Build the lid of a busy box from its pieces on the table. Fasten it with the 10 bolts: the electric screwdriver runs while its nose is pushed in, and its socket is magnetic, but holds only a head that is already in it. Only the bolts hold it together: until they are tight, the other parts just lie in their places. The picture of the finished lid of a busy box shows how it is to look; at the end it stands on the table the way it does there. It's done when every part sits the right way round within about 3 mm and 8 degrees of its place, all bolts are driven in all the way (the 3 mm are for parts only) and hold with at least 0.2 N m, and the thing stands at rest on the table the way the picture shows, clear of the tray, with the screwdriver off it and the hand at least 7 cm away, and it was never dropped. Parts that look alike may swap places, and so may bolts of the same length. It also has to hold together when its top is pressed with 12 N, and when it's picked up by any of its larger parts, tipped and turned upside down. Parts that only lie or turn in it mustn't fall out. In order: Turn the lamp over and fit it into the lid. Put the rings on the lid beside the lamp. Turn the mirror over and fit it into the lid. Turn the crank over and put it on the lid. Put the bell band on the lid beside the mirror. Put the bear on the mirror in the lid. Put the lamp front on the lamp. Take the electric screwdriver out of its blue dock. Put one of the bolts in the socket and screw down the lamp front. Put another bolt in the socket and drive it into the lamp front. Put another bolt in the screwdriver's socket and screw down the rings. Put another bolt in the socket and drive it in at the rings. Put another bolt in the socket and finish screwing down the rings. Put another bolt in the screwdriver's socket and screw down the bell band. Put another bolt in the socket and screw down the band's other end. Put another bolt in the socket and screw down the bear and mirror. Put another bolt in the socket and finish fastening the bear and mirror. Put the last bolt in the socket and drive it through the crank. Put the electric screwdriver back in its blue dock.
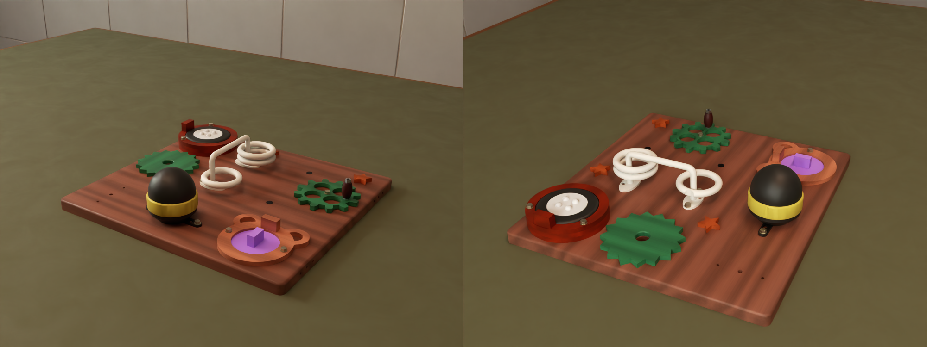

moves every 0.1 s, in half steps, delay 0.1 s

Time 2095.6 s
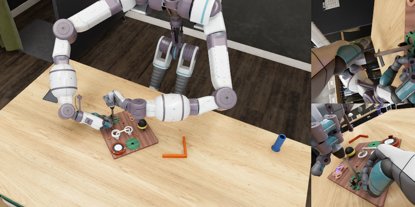C547 R454843536561558554567500426000t524550633i528565635m509554585e390749613 L442810537406535493511511401000t584382598i531458582m507456570e604785530

R500510500
hold
R500504500
hold
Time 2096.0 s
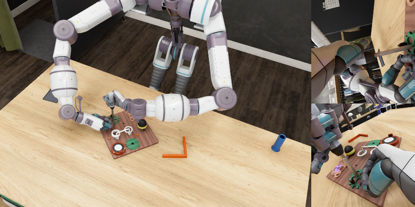C547 R454845536561558554567500426000t524550633i528565635m509554585e390750613 L442810537406535493511511401000t584382598i531458582m507456570e604785530

hold
hold
hold
hold
hold
hold
hold
hold
hold
R502504500
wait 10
L500504498
hold
L502506500
L500508500
L500510500
hold
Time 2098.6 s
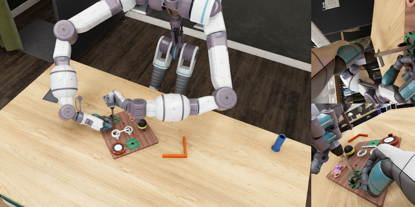C547 R454845536561558554567500425000t525550633i528565635m509554585e390750613 L442810537407535493511511401000t584382598i531458582m507456570e604785530

L500508498
hold
L500508498
hold
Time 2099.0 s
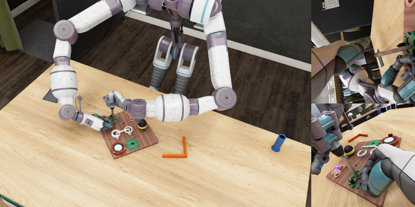C547 R454845536561558554567500425000t525550632i528565635m509554585e390750613 L442811537407535493511511401000t584382598i531458582m507456570e604785530

hold
L500506500
hold
hold
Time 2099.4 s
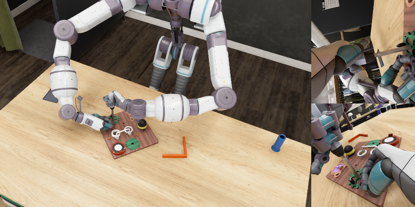C547 R454845536561558554567500425000t525551632i528565635m509554584e390750613 L442811537407535493511511401000t584382598i531458582m507456570e604785530

hold
hold
hold
hold
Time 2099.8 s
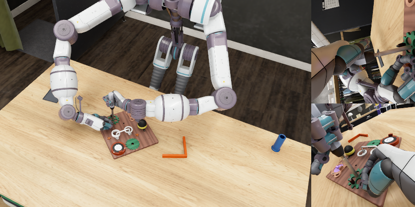C547 R454845536561558554567500425000t525551632i528565635m509554584e390750613 L442811537407535493511511401000t584382598i531458582m507456570e604785530

hold
hold
hold
hold
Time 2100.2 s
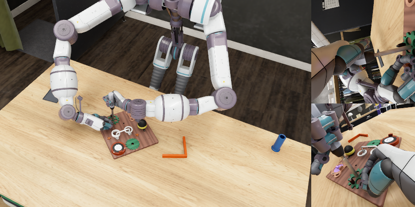C547 R454845536561558554567500425000t525551632i528565635m509554584e390750613 L442811537407535493511511401000t584382598i531458582m507456570e604785530

hold
hold
hold
hold
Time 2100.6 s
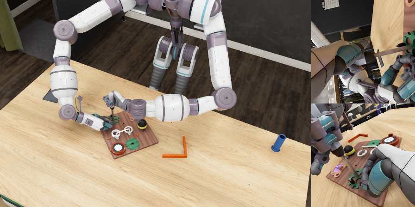C547 R454845536561558554567500425000t525551632i528565635m509554584e390750613 L442811537407535493511511401000t584382598i531458582m507456570e604785530

hold
hold
hold
hold
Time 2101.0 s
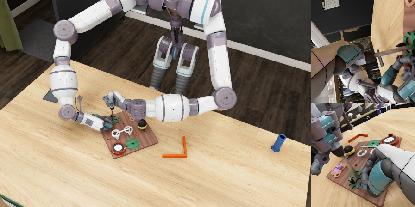C547 R454845536561558554567500425000t525551632i528565635m509554584e390750613 L442811537407535493511511401000t584382598i531458582m507456570e604785530

hold
hold
hold
hold
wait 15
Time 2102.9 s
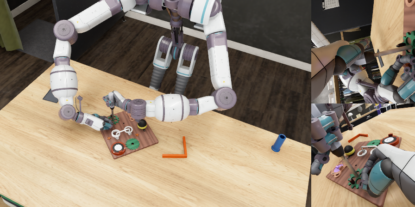C547 R454845536561558554567500425000t525551632i528565635m509554584e390750613 L442811537407535493511511401000t584382598i531458582m507456570e604785530

hold
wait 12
L502506500
L502508500
hold
